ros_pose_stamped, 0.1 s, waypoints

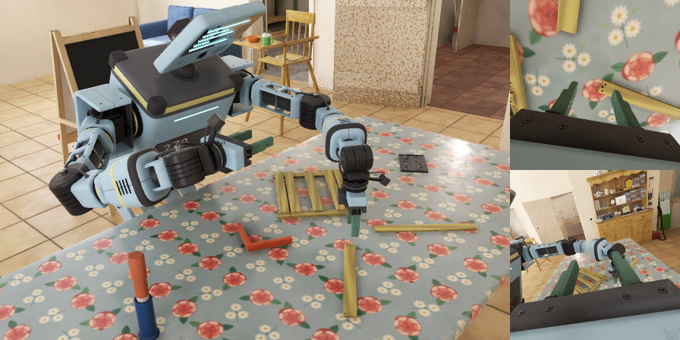R 591 -151 389, 0 100 0, 100 0 0, 58. L 669 132 58, -1 0 -100, 70 -72 -1, 58. Base. Camera 1353 -889 810, -65 62 -43, 70 71 -4
right_pose: {position: {x: 0.5913, y: -0.1513, z: 0.3893}, orientation: {x: -0.501, y: -0.500, z: -0.500, w: 0.499}}
right_gripper: {position: 0.0579}
left_pose: {position: {x: 0.6686, y: 0.1320, z: 0.0583}, orientation: {x: -0.926, y: -0.377, z: 0.002, w: 0.003}}
left_gripper: {position: 0.0581}
base: {forward: 0.0000, left: 0.0000, turn_left: 0.000}

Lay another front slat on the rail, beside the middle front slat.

right_pose: {position: {x: 0.5914, y: -0.1514, z: 0.3895}, orientation: {x: -0.500, y: -0.507, z: -0.498, w: 0.495}}
left_pose: {position: {x: 0.6683, y: 0.1324, z: 0.0584}, orientation: {x: -0.926, y: -0.377, z: 0.002, w: 0.003}}
base: {forward: 0.0076, left: 0.0294, turn_left: 0.000}
